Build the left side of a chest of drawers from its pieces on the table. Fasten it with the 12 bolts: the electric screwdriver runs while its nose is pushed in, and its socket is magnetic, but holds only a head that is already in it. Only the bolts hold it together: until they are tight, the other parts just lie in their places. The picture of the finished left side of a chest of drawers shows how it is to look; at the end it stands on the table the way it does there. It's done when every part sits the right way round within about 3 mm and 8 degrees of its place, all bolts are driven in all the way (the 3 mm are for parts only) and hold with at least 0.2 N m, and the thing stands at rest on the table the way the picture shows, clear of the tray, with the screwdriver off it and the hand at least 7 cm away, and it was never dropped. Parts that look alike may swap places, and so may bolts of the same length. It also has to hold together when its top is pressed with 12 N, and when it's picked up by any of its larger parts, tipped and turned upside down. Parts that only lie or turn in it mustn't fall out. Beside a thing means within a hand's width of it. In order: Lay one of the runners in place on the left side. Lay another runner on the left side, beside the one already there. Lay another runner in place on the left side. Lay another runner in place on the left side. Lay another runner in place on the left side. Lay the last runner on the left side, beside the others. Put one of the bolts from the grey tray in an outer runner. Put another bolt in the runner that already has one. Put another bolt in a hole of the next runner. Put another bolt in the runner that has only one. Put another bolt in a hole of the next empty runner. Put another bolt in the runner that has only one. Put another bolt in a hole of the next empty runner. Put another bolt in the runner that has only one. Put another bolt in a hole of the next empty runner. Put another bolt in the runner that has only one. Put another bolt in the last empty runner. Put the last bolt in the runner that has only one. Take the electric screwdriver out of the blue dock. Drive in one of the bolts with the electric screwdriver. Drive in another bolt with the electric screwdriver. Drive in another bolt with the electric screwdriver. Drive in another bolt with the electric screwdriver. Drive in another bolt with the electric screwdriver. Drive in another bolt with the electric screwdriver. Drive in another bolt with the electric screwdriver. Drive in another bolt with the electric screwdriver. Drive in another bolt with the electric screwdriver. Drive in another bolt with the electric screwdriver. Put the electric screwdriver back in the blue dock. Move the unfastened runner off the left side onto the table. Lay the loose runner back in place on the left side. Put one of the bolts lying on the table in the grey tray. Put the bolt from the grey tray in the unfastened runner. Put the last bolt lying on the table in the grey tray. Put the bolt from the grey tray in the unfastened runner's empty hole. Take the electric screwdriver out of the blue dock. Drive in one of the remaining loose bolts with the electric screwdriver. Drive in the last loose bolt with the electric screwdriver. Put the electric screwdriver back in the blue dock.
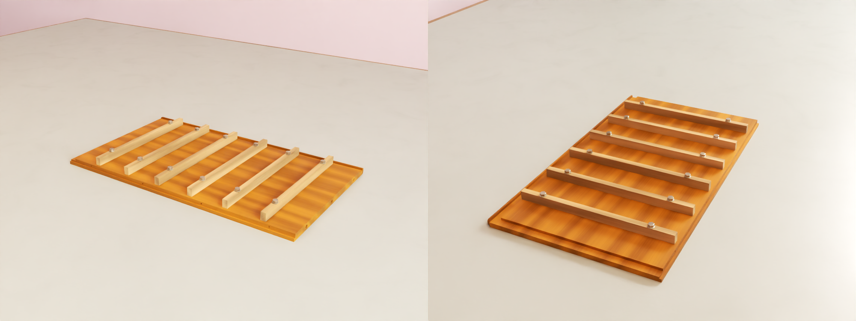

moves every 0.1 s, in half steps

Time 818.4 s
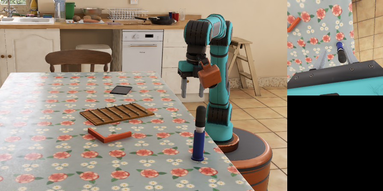C517 R550603580499600507597499525055

R538462420489438495500
R530470436491450496500
R524476451493462496500
R516484472495476497500
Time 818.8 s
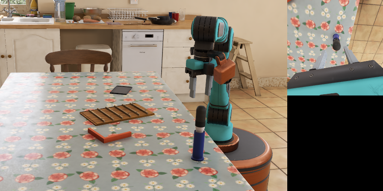C517 R554599569500600502586499550055

hold
R502494497
hold
hold
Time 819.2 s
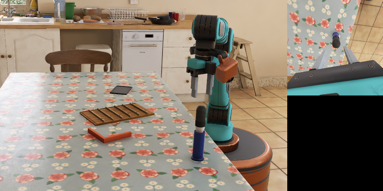C517 R555598568501600501585499553055

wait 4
R500502504
R501518506
R503540507
R503564507
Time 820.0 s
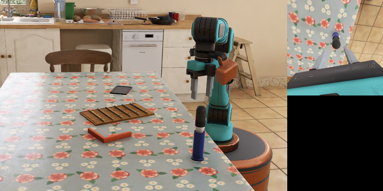C517 R555601568501600501585499553055

R503582507
R504588505
R504588505
R504582505
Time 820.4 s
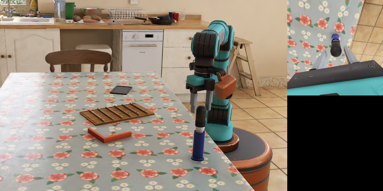C517 R555615569501600501585499553055

R502576504
R500564504
R500548504
hold
